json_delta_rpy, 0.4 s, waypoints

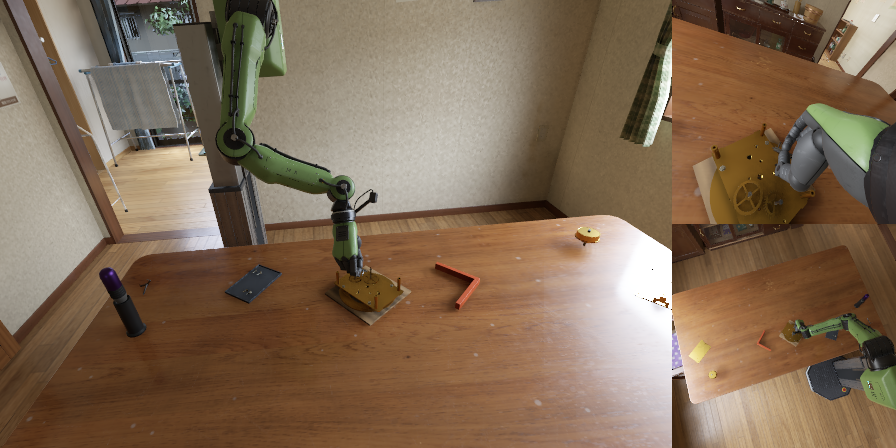R 303 -500 855, 25 3 -97, -28 -95 -10, 0, tips 18 39 106, 19 55 108, 7 45 63, -10 43 56. Base. Camera 238 -1236 1440, 1 86 -51, 100 -5 -6

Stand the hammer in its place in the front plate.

{"arm": {"position": {"x": -5.5, "y": -0.8, "z": -0.9}, "rotation": {"roll": -1.0, "pitch": -0.6, "yaw": 17.2}, "thumb": {"thumb_x": 0.4, "thumb_y": 4.5, "thumb_z": -2.2}, "index": {"index_x": 1.3, "index_y": -5.9, "index_z": -3.5}, "middle": {"middle_x": 0.0, "middle_y": -0.7, "middle_z": 0.7}, "ring": {"ring_x": 0.0, "ring_y": -0.4, "ring_z": 0.0}}}
